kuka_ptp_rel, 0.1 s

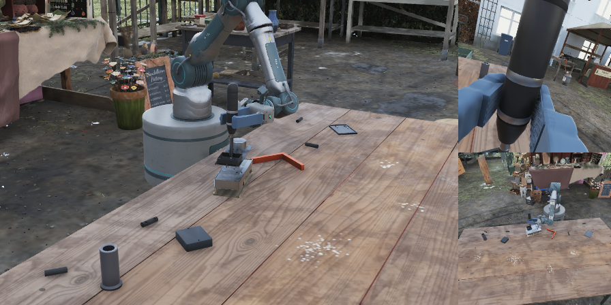R joints 21 39 113 -93 89 -28, 418 -417 222, -31 -95 1, -95 31 1, 30. Torso joints 77. Base. Camera 1203 -1803 703, -46 82 -34, 87 49 1

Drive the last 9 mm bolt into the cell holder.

PTP_REL {A1 0.16, A2 -0.02, A3 0.15, A4 -0.14, A5 -0.07, A6 0.13}
GRIP(0.0)
